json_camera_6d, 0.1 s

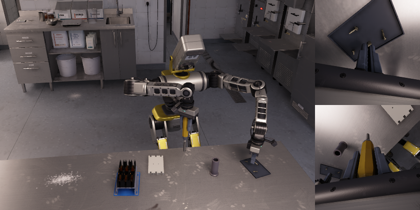R 142 112 1500, 0 87 49, -82 -28 50, 30. L 521 305 1616, -3 88 46, -44 40 -80, 3. Base. Camera 1864, 0 -87 -49
{"right": {"position": [0.142, 0.112, 1.500], "rotation": [-0.571, 0.401, -0.717, -0.821, -0.280, 0.498], "gripper": 0.030}, "left": {"position": [0.521, 0.305, 1.616], "rotation": [0.896, 0.230, -0.380, -0.443, 0.405, -0.800], "gripper": 0.003}, "base": [0.000, 0.000, 0.000]}

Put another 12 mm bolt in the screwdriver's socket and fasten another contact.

{"right": {"position": [0.142, 0.115, 1.501], "rotation": [-0.571, 0.401, -0.716, -0.821, -0.279, 0.498], "gripper": 0.000}, "left": {"position": [0.487, 0.267, 1.597], "rotation": [0.795, 0.330, -0.509, -0.594, 0.253, -0.764], "gripper": 0.000}, "base": [0.000, 0.000, 0.000]}
